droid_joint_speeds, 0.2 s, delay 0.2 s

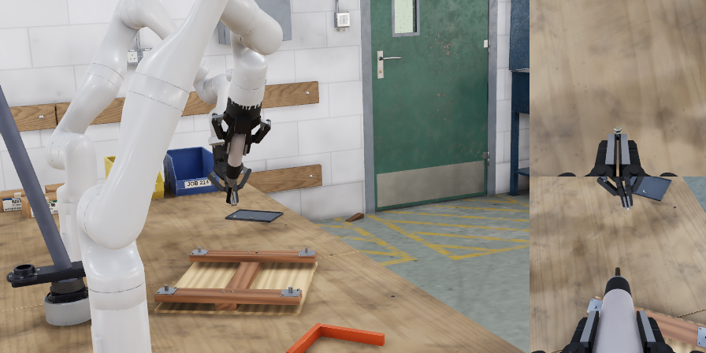R joints 8 27 -43 92 -11 43 35, 411 107 300, 0 58 -82, 95 -25 -18, 32. L joints -33 39 -12 98 -14 54 137, 483 421 102, -2 -37 -93, -97 23 -7, 2. Camera -75 -1509 584, 31 93 -21, 94 -33 -5

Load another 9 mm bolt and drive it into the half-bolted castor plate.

[0.00, 0.00, 0.00, 0.00, 0.00, 0.00, 0.00, 1.00, 0.03, -0.07, 0.00, 0.37, -0.49, 0.04, -0.28, 1.00]
